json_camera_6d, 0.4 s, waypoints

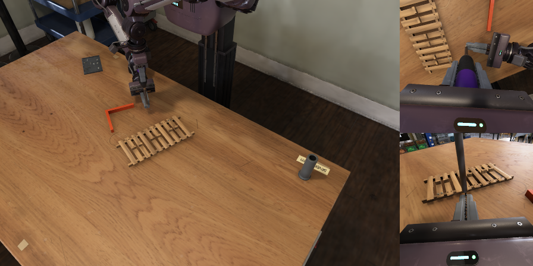R -236 -126 1320, 29 87 -40, -95 22 -21, 2. L -231 -229 1186, -1 66 75, -31 -71 63, 31. Base. Camera 964, 1 -66 -75
{"right": {"position": [-0.236, -0.126, 1.320], "rotation": [0.094, -0.439, -0.894, -0.952, 0.223, -0.209], "gripper": 0.002}, "left": {"position": [-0.231, -0.229, 1.186], "rotation": [-0.951, 0.222, -0.213, -0.308, -0.714, 0.629], "gripper": 0.031}, "base": [0.000, 0.000, 0.000]}

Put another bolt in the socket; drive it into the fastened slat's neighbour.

{"right": {"position": [-0.236, -0.126, 1.319], "rotation": [0.099, -0.441, -0.892, -0.949, 0.227, -0.217], "gripper": 0.000}, "left": {"position": [-0.233, -0.225, 1.191], "rotation": [-0.949, 0.226, -0.220, -0.315, -0.713, 0.627], "gripper": 0.000}, "base": [0.000, 0.000, 0.000]}
